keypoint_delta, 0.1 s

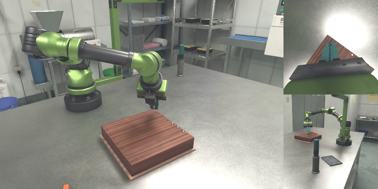R 41 334 651, 11 84 53, 97 1 -23, 6. Camera 432, -1 41 91, 100 2 0

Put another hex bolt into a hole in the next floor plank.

R514483523513528442498527437
